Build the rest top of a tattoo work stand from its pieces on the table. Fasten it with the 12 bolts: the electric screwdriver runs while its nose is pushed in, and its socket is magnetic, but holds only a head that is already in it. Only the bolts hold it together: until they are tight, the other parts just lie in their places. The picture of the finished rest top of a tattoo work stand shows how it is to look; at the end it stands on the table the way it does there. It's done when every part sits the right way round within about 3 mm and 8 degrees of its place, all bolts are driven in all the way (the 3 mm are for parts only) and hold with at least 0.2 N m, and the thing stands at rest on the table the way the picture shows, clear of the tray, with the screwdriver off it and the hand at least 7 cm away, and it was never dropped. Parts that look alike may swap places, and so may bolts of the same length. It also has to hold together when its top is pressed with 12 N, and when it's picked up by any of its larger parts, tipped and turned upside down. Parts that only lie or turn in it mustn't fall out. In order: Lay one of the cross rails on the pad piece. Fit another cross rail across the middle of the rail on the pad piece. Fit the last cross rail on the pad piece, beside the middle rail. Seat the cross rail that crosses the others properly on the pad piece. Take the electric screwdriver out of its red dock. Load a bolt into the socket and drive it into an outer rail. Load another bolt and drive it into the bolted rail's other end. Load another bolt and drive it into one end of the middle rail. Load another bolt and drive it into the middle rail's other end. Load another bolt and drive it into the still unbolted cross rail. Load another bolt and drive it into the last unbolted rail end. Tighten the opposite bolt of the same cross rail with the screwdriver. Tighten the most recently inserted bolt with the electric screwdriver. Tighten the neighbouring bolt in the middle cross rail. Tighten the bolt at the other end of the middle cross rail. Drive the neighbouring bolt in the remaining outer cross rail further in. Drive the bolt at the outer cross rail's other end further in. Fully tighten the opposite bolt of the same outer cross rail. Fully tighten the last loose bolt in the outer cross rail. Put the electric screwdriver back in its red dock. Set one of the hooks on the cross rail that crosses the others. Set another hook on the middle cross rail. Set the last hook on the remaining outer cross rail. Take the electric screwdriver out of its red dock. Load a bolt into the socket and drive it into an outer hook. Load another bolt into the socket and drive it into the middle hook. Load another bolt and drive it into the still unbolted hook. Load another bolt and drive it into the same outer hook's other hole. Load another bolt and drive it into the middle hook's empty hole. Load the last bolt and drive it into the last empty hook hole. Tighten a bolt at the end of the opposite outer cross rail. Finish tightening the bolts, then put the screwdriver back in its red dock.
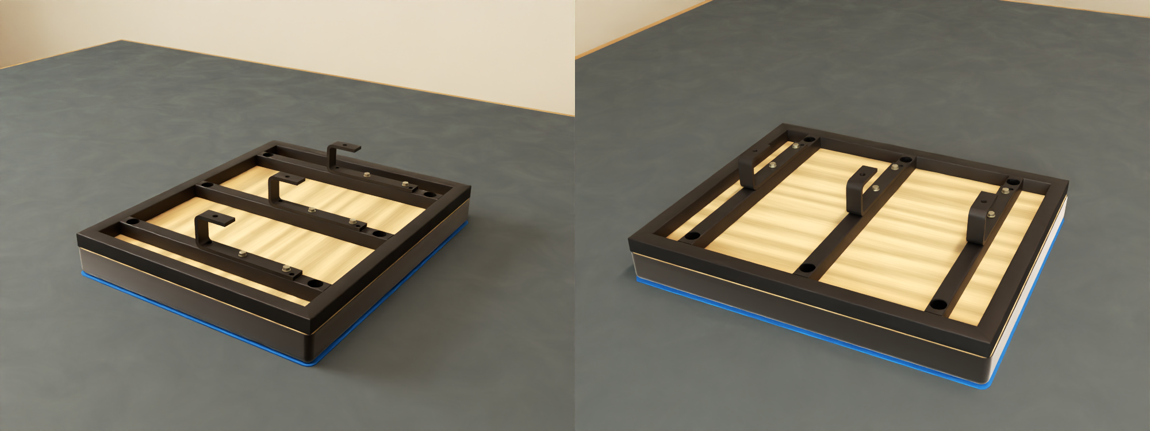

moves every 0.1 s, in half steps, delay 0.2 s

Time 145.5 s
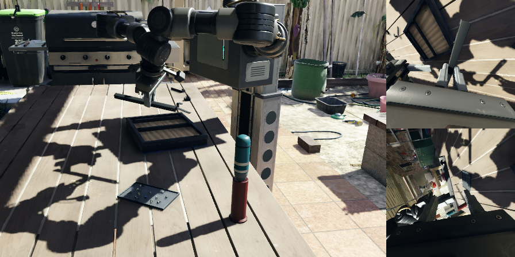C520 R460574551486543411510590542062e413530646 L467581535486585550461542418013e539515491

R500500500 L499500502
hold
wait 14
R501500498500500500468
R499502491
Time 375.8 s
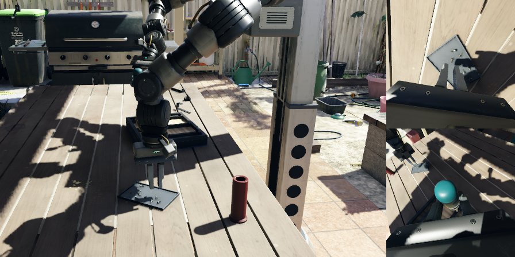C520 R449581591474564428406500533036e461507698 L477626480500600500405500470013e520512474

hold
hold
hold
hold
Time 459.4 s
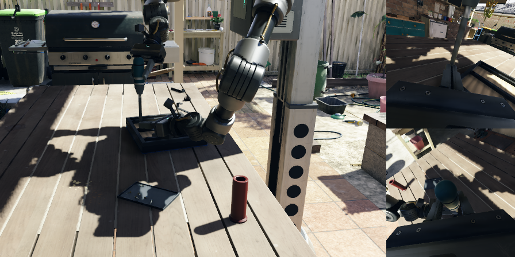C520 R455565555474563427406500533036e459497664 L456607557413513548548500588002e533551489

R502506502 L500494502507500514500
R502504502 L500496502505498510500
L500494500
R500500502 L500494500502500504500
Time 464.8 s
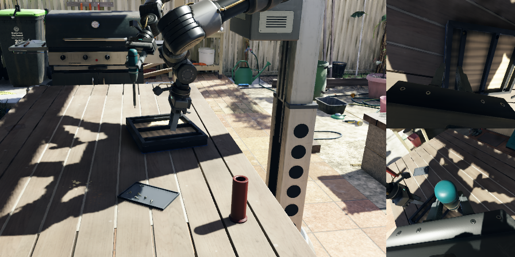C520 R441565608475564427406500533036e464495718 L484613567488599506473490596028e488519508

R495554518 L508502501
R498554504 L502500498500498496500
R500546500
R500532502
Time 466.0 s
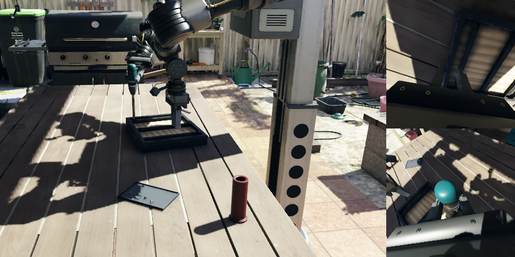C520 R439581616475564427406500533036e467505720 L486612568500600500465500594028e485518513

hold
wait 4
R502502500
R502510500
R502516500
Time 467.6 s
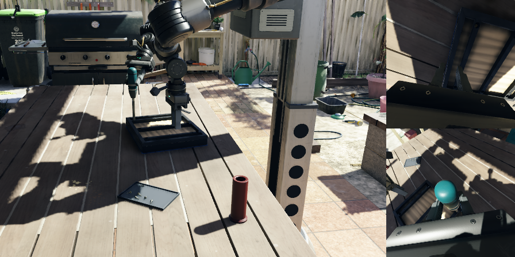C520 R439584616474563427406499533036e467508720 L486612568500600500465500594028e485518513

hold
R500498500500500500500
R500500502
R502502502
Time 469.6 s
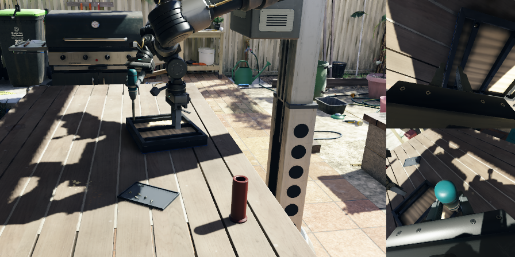C520 R439586615474563427406499533036e467509719 L486612568500600500465500594028e485518513

hold
R500510500
hold
hold
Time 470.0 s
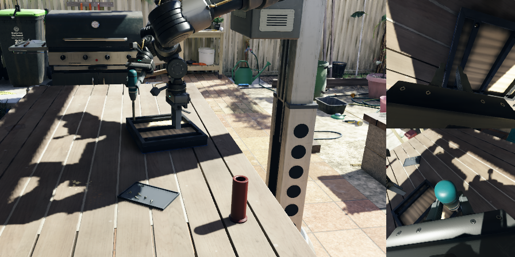C520 R439587616474563427406499533036e468510719 L487612568500600500465500594028e485518513

R500510502
hold
hold
hold
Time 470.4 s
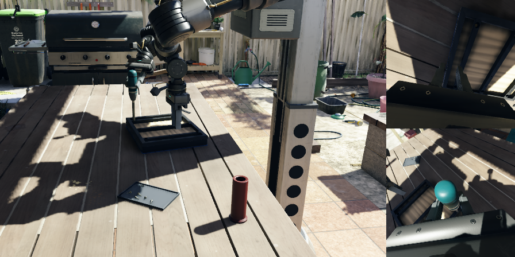C520 R439587616474563427406499533036e468510719 L487612568500600500465500594028e485518513

R500510504
hold
R502510504
hold
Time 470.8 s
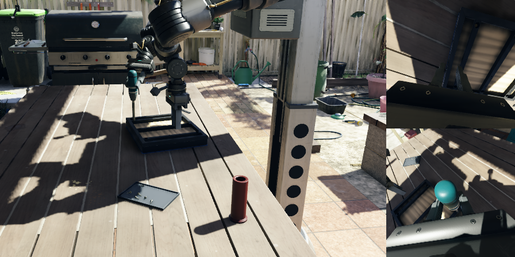C520 R439587616474563427406499533036e468510719 L487612568500600500465500594028e485518513

hold
hold
hold
hold
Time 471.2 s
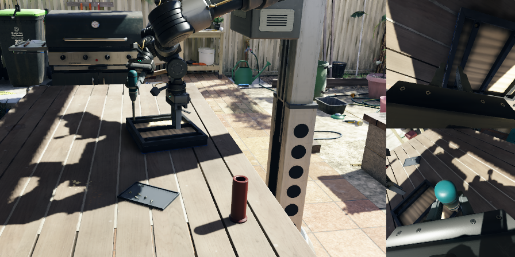C520 R439587616474562426406499533036e468511720 L487612568500600500465500594028e485518513

R500510504
hold
hold
R500510502
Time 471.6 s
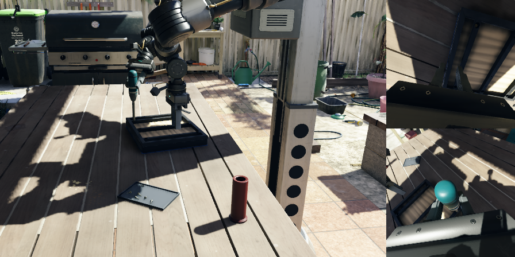C520 R439587616474562426406499533036e468511720 L487612568500600500465500594028e485518513

hold
hold
R500508500
R500502500
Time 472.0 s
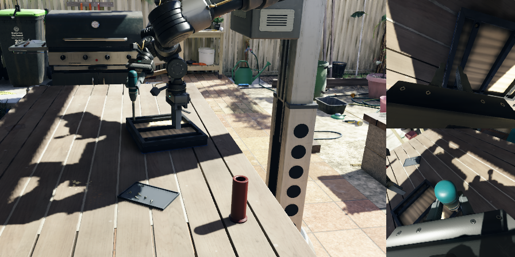C520 R439588616474562426406499533036e468511720 L487612568500600500465500594028e485518513

R500496498
hold
hold
hold
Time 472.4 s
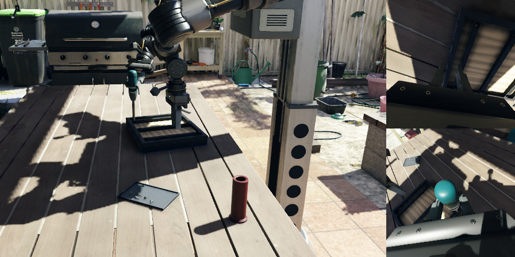C520 R439587616474563427406499533036e468510719 L486612568500600500465500594028e485518513

hold
hold
hold
hold
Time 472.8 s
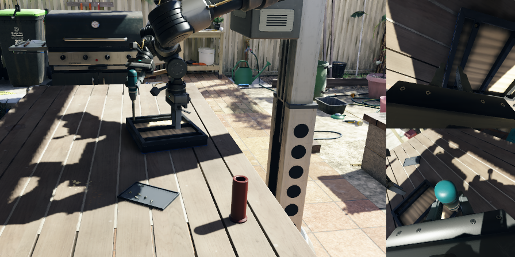C520 R439587616474563427406499533036e468510719 L486612568500600500465500594028e485518513

hold
hold
hold
hold
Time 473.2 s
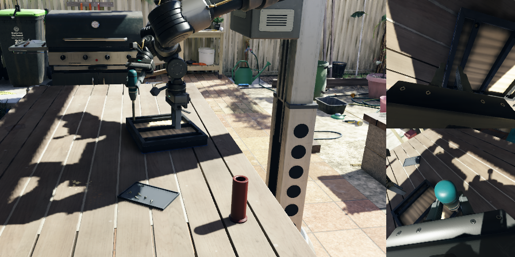C520 R439587616474563427406499533036e468510719 L486612568500600500465500594028e485518513

hold
hold
hold
hold
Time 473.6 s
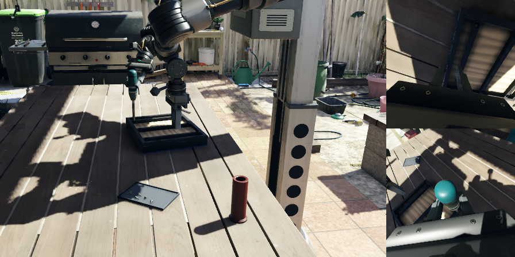C520 R439587616474563427406499533036e468510719 L486612568500600500465500594028e485518513

hold
hold
hold
hold
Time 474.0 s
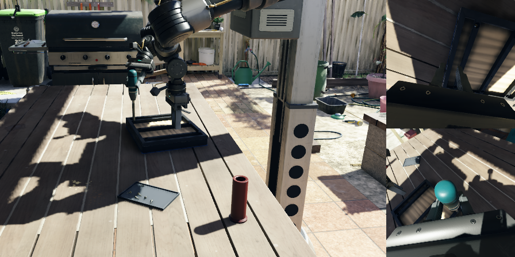C520 R439587616474563427406499533036e468510719 L486612568500600500465500594028e485518513

hold
hold
hold
hold
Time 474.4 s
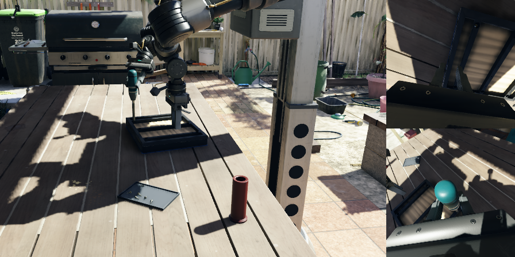C520 R439587616474563427406499533036e468510719 L486612568500600500465500594028e485518513

hold
hold
hold
hold
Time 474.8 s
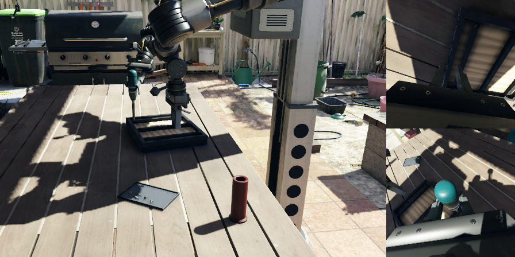C520 R439587616474563427406499533036e468510719 L486612568500600500465500594028e485518513

hold
hold
hold
hold
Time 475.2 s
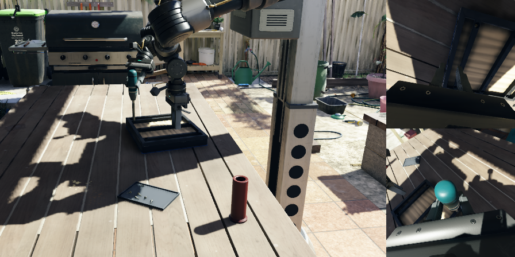C520 R439587616474563427406499533036e468510719 L486612568500600500465500594028e485518513

hold
hold
hold
hold
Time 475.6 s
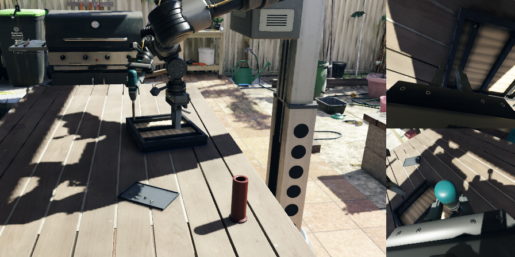C520 R439587616474563427406499533036e468510719 L486612568500600500465500594028e485518513

hold
hold
hold
hold
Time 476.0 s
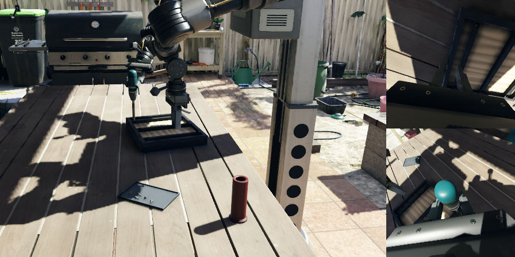C520 R439587616474563427406499533036e468510719 L486612568500600500465500594028e485518513

hold
hold
hold
hold
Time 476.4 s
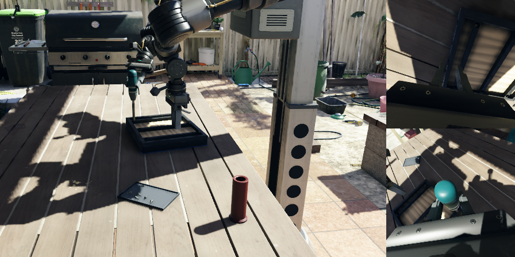C520 R439587616474563427406499533036e468510719 L486612568500600500465500594028e485518513

hold
hold
R500496500
R500492500
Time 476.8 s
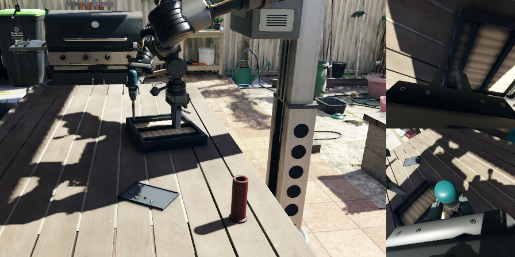C520 R439587616474563427406499533036e468510719 L486612568500600500465500594028e485518513

R500490500
hold
hold
hold
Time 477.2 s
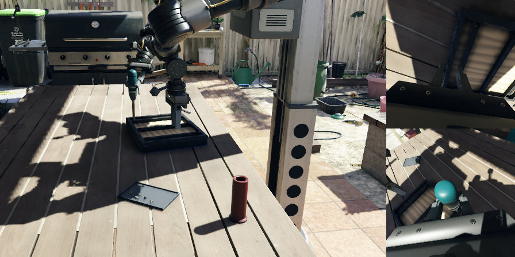C520 R439586616474563427406500533036e467509719 L486613568500600500465500594028e485518513

hold
hold
hold
hold
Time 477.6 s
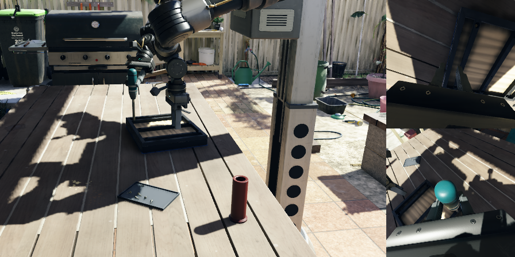C520 R439586616474563427406500533036e467509719 L486612568500600500465500594028e485518513

hold
hold
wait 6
L500504500
L500512500
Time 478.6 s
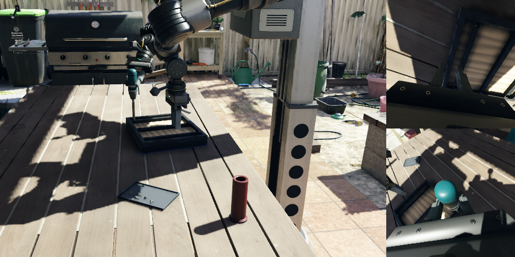C520 R439586616474563427406500533036e467509719 L486612568500600500465500594028e485518513

L498526500
L498540500500500502500
L498548500
L500546500
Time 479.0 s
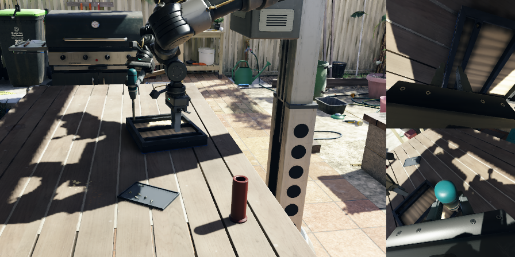C520 R439586616474563427406500533036e467509719 L486617568500600500465500594028e486521513

L500536500
L500526500
L500516500
L500508500
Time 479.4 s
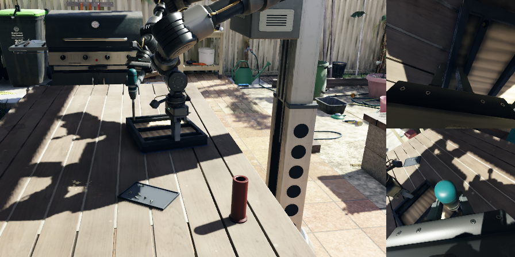C520 R439586615474563427406500533036e467509719 L486625568500600500465500594028e488526514

hold
hold
L502498500500500500472
hold
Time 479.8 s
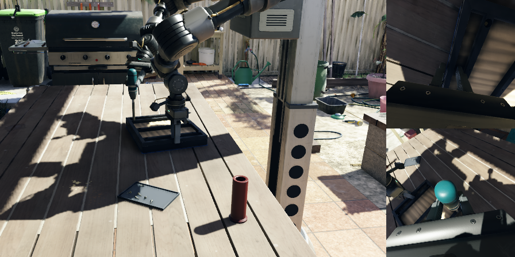C520 R439586616474563427406500533036e467509719 L486626568500600500465500594028e489527514

hold
hold
L500500500
hold
hold
